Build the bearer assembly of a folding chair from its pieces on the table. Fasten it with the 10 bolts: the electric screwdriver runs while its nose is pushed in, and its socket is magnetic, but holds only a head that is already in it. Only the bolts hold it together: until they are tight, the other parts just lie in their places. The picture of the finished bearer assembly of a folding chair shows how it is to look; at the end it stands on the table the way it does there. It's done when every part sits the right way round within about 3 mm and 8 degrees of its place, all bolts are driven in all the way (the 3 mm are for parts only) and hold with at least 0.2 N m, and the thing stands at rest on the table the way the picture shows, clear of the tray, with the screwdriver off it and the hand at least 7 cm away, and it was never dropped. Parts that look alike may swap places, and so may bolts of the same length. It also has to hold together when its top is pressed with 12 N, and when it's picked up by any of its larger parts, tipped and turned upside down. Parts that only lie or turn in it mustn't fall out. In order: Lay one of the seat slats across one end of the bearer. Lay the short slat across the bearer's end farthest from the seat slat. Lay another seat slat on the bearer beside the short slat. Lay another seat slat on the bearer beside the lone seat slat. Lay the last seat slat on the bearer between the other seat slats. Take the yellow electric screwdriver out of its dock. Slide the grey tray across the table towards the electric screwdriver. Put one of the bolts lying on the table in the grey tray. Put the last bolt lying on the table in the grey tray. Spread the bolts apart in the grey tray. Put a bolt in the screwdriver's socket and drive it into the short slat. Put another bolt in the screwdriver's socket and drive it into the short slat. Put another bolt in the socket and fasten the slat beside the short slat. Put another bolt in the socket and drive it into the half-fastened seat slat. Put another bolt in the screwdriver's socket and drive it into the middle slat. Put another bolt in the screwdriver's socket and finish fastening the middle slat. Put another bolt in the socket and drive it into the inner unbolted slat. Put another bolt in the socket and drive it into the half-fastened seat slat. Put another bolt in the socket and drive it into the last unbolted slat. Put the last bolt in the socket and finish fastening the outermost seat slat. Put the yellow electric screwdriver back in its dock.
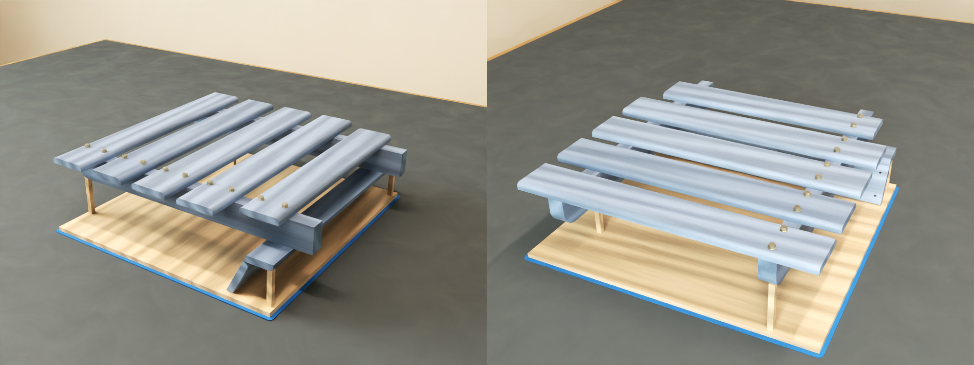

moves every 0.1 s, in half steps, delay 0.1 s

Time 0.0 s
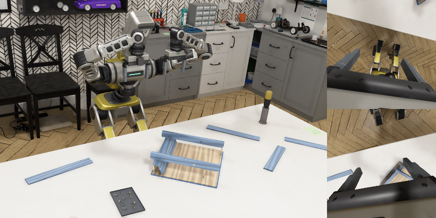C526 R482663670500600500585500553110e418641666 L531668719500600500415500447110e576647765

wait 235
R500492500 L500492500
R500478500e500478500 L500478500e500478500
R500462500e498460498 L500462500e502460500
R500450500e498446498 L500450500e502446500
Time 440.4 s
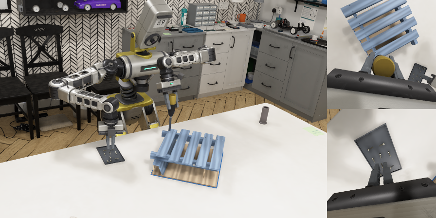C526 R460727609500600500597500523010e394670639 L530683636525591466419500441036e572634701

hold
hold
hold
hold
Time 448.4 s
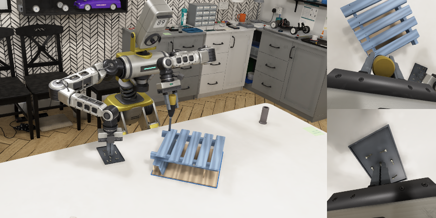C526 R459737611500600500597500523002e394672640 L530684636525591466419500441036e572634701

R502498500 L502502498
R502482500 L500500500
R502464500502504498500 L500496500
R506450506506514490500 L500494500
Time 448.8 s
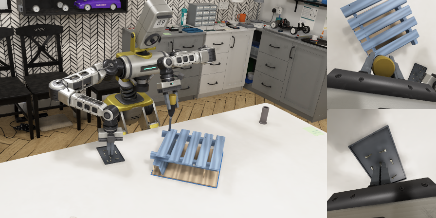C526 R459736611500600500597500523002e393671640 L530683636525591466419500441036e572634701

R513444516513526479500 L500492500
R517446525521542471500 L500488500
R519452535527552465500 L500484500
R522462545531552463500 L500482500
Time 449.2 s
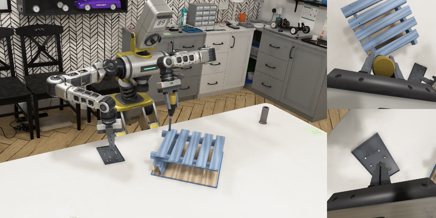C526 R462725614514599507599486503002e390666643 L530683636525591467419501441036e572634701

R528466553533548463500 L500486502
R538470559537540463500 L500484500
R548472562541532462500 L500482500
R562472560547528460500 L496480500500504500500
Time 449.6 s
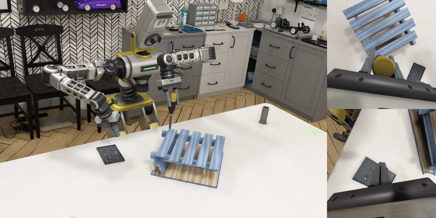C526 R468717624544588519586465464002e383656651 L530679636525591467419501441036e571632702

R574470555553524460500 L492476500500506500500
R584466547565520462500 L488474500500508500500
R587462537573516463500 L484474501500512500500
R583458521577512467500 L476472499500520500500
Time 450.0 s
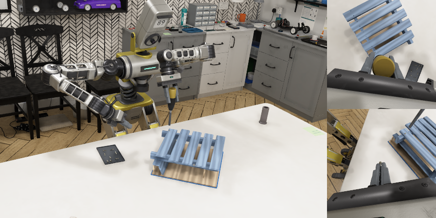C526 R483711636571560538566463435002e384658650 L529675636524591466417501444036e570630702

R570460511573508471500 L466470497500526500500
R552466506559504480500 L458470498500530500500
R536476505542502486500 L456468498498532500500
R522484503526502493500 L454468500498534500500
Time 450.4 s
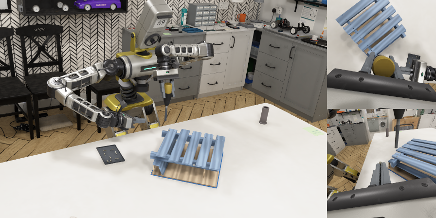C526 R497703639582523553557487419002e391671642 L523670636519591463410501457036e568629702

R512490502516502495500 L452470500500536500500
R506494502510500498500 L452474498500536500500
R504496504506500498500 L456474498500532500500
L460478500500530500500
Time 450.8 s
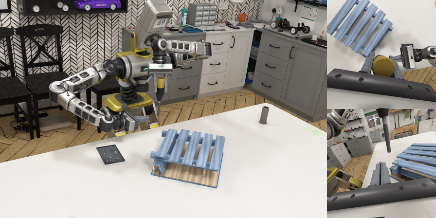C526 R501700639583508555556499417002e394674640 L512663635507591459401501485036e565628701

L462482501500528500500
L468486499500524500500
L474490499500520500500
L478494499498516502500
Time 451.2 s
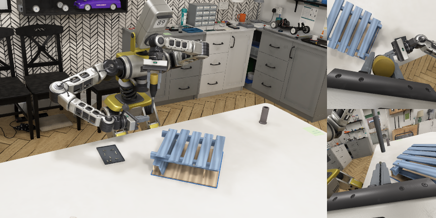C526 R501700640583507555555500417002e394674640 L505659635499591458400501503036e562627699

L484500501498512502500
L488504500500508500500
L492504500500506500500
L496506500
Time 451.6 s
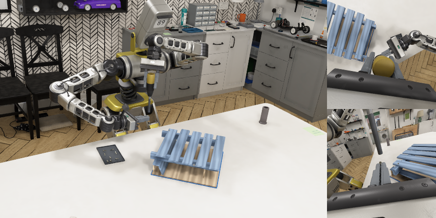C526 R501700640583507555555500417002e394674640 L500659635494590458401500515036e561628698

L500506502
L502504500
L502502500
hold
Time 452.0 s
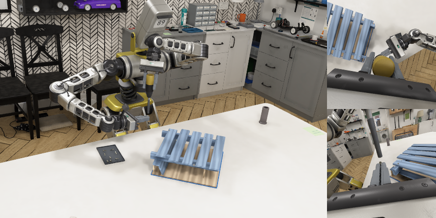C526 R501700640583507555555500417002e394674640 L500660635493590458401500516036e561629698

L500500500
L500500500
hold
hold
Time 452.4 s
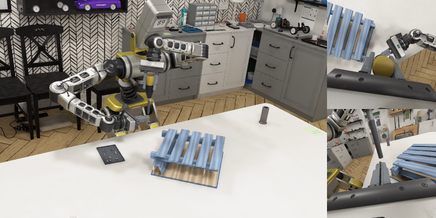C526 R501700640583507555555500417002e394674640 L500661635493590458401500516036e561629698

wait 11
L500500504
L498504510
L500508508
L500508504
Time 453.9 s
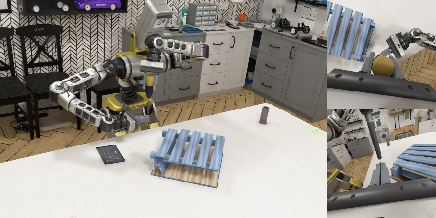C526 R501700640583507555555500417002e394674640 L500662636493590458401500516036e562629698

L500506500
L500504500
L500504502
L500504502
